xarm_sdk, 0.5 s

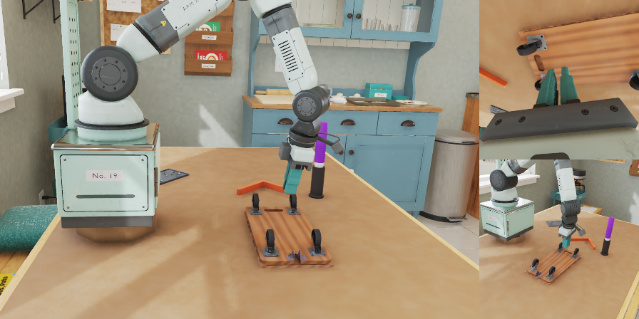R 427 -20 108, -11 18 -98, -3 -98 -18, 11. Camera 144 -1026 453, 14 95 -26, 99 -14 4
arm.set_servo_cartesian([426.6, -20.2, 107.6, -169.4, 6.7, -0.4])
arm.set_gripper_position(99)

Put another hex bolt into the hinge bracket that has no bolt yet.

arm.set_servo_cartesian([422.0, 103.2, 112.0, -165.8, 15.6, 6.8])
